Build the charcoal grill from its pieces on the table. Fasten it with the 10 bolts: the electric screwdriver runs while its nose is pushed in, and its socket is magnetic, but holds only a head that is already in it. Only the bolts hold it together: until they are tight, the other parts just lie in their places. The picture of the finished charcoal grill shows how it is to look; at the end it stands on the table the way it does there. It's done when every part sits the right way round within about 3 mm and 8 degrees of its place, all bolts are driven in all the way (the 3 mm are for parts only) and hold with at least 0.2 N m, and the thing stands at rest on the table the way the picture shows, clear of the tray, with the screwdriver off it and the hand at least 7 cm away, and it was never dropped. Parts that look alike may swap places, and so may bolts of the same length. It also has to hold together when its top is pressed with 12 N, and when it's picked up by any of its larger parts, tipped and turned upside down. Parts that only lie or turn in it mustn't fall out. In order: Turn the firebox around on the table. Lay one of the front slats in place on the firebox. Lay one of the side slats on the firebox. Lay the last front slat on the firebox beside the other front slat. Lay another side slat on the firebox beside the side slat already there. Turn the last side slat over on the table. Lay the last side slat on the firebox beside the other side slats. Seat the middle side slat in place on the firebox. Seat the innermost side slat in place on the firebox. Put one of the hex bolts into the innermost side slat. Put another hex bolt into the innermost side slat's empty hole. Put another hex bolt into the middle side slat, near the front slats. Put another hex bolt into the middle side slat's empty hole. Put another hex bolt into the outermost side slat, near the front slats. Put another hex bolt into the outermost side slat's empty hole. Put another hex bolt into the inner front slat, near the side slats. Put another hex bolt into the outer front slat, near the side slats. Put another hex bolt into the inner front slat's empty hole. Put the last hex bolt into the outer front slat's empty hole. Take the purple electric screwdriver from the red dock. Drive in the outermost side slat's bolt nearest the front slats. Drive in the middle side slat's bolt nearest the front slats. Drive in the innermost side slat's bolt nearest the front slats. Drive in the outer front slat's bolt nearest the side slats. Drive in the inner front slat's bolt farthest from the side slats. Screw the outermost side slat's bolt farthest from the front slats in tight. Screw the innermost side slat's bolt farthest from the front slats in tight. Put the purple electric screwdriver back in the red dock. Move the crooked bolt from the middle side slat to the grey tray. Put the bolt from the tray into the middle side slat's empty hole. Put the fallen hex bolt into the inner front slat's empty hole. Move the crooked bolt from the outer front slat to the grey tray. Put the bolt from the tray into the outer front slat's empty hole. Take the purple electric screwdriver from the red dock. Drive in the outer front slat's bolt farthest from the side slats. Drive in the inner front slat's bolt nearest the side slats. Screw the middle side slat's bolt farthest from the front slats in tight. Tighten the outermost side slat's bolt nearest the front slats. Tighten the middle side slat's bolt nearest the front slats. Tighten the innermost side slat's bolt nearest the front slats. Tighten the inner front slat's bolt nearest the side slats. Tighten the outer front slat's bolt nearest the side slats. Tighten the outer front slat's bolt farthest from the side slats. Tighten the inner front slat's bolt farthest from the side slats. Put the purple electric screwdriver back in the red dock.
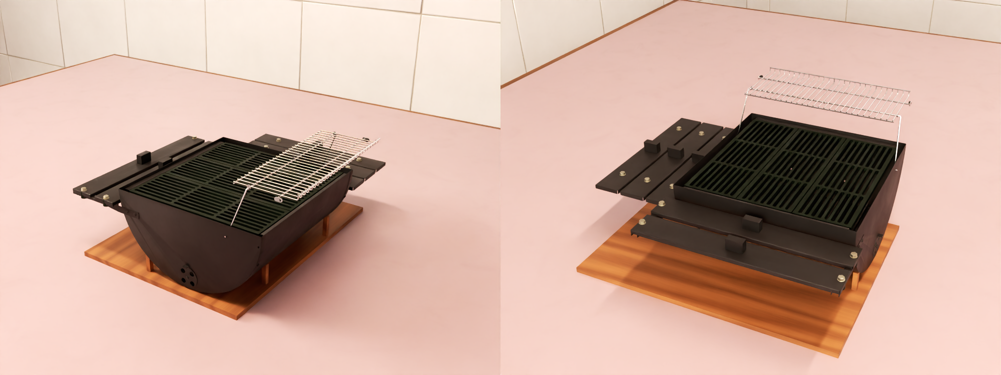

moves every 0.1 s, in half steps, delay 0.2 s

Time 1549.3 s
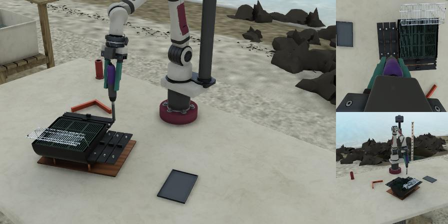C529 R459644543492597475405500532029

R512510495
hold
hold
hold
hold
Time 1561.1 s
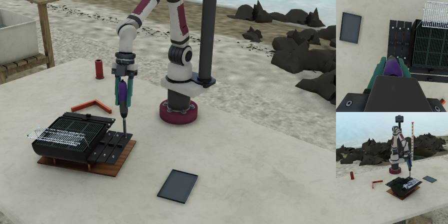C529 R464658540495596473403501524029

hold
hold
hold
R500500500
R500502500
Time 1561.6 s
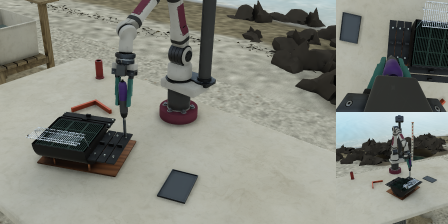C529 R464658540495596473403501524029

hold
hold
hold
hold
hold
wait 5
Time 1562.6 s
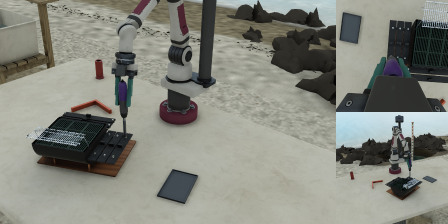C529 R464658540495596473403501524029

hold
hold
hold
hold
R500500500
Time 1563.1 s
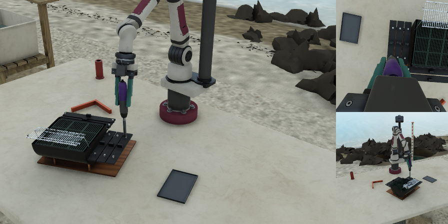C529 R464658540495596473403501524029

R500496500
R500494500
R500492500
hold
hold
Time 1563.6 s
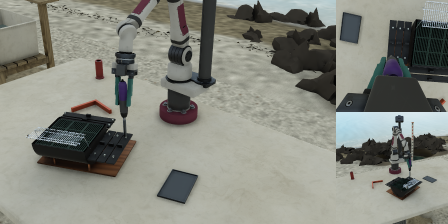C529 R464657540495596474403502524029

hold
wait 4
R500496500
R500486500
R500474500
R500462500
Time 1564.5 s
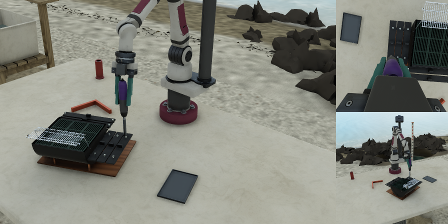C529 R464656540495596473403501524029

R501456498
R504462498503500500500
R506476499
R503488500
hold
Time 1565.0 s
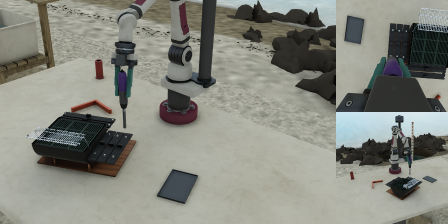C529 R464647540495597475403501524029

hold
hold
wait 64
R500506500502500501500
R500514500503500500500
R501522498
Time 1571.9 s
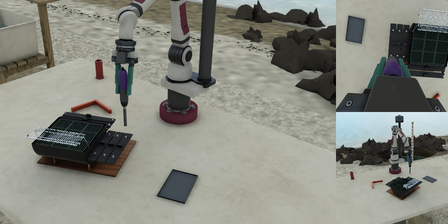C529 R465646540495597475403501524029

R503528497
R503530497
R501526498
R500520500
R500514503
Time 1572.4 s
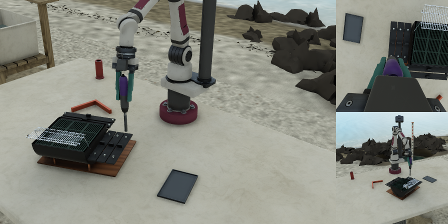C529 R465654540495597476403501524029

R500508500
R500504500
hold
hold
hold
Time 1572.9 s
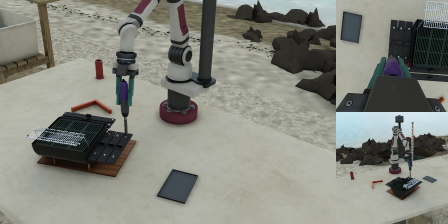C529 R465657540495597476403501524029

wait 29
R500500500
R500502500
R500504500
R500506500
R500508500
R500508500
R500508500
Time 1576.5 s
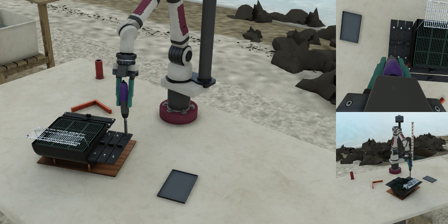C529 R465658540495597476403501524029

hold
hold
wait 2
R501504498
hold
R500504497
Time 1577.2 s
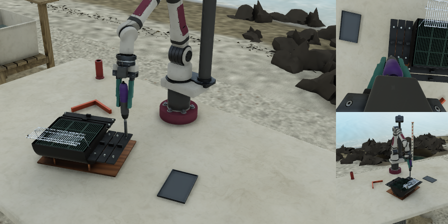C529 R465659540495597476403501524029

hold
hold
R500502500
R500500500
R500500500
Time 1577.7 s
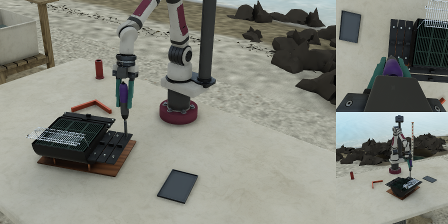C529 R465659539495597476403501524029

R500500500
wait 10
R500502500
R500506500
R500508500
R500508500
R500508500
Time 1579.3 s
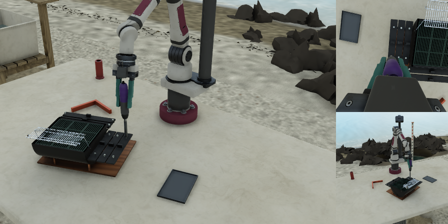C529 R465659540495597476403501524029

hold
hold
hold
hold
hold
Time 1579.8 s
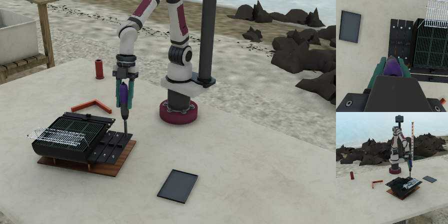C529 R465659540495597476403501524029

hold
hold
hold
hold
R500502500
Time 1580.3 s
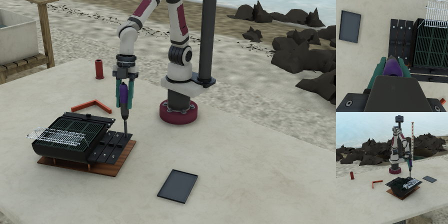C529 R465659540495597476403501524029

R500498500
hold
hold
hold
hold
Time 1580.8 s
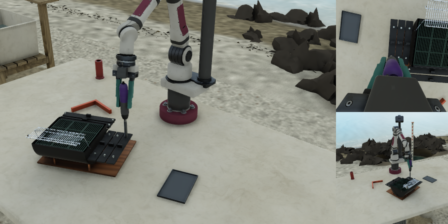C529 R465659540495597476403501524029

hold
hold
hold
hold
hold
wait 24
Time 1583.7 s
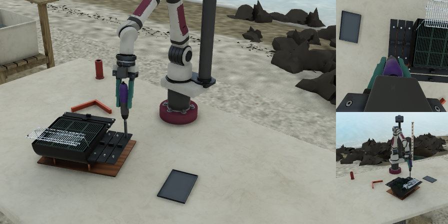C529 R465659540495597476403501524029

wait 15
R501498498
R501488498
R500472500
R497452500
R489444501
R474452507
R461466512497500500500
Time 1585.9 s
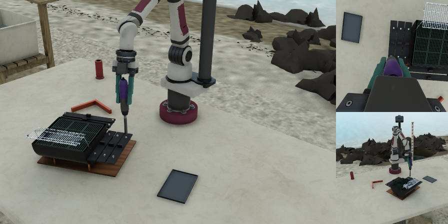C529 R465654540495597476403501524029

R464484512
R475498508
hold
hold
R500498500
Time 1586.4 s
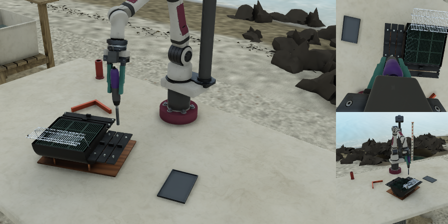C529 R457647542495597475403501524029

hold
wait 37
R500506500
R500514500502500501500
R500522500
R500528500
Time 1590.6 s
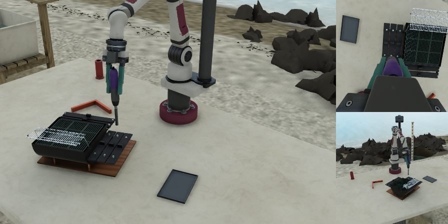C529 R457648542495597475403501524029

R502528501
R502526501
R502520501
R500514500
R500510500
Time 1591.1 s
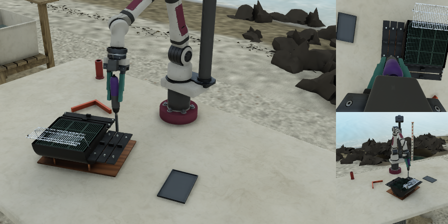C529 R457655542494597475403500524029

hold
R500500500
hold
hold
hold
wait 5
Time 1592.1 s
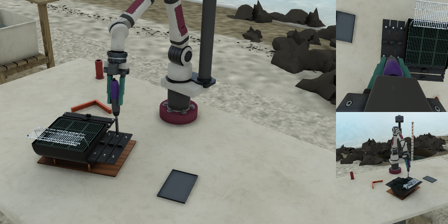C529 R457657542494597475403500524029

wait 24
R500502500
R500504500
R500506500
R500506500
R500506500
R499506502
hold
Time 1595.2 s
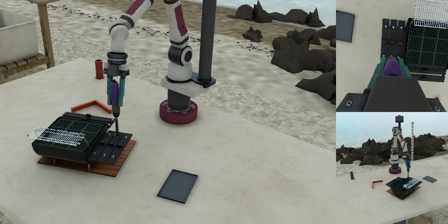C529 R457658542494597476403501524029

hold
R502504501
hold
hold
hold
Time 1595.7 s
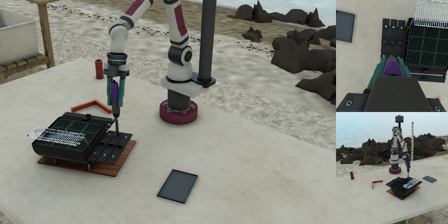C529 R457659542494597475403501524029

R500502500
R500500500
hold
hold
hold
hold
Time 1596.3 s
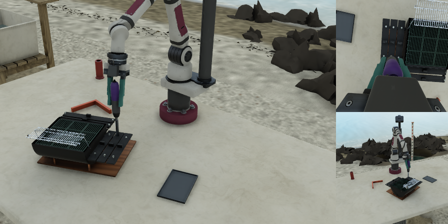C529 R457658542494597475403501524029

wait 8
R502504501
R500508500
R500508500
R500508500
hold
hold
hold
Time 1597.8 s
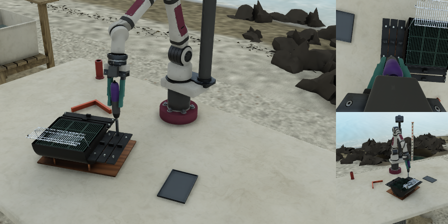C529 R457659542494597475403501524029

hold
hold
hold
hold
hold
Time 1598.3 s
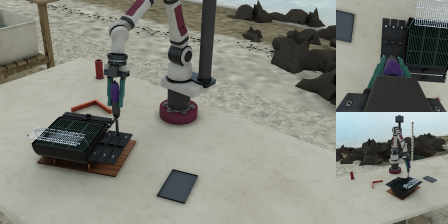C529 R457659542494597475403500524029

hold
hold
R500502500
R500498500
hold
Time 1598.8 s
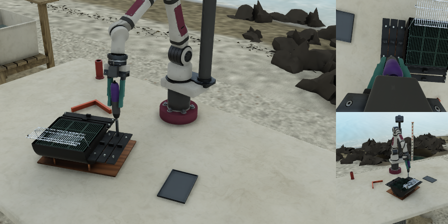C529 R457659542494597475403500524029

hold
hold
hold
hold
hold
